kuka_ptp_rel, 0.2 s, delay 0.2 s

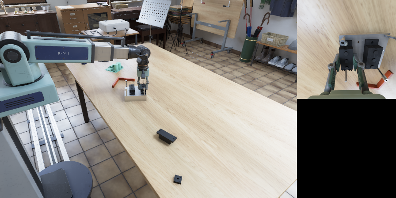R joints 4 79 78 70 0 -79 115, 645 -37 826, -1 0 -100, -88 47 0, 33. Torso joints 680. Base. Camera 91 -935 1428, 46 70 -55, 84 -55 1

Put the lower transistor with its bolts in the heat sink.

PTP_REL {A1 0.01, A2 -0.01, A3 -0.1, A4 -0.1, A5 0.03, A6 0.05, A7 -0.02}
GRIP(47.1)
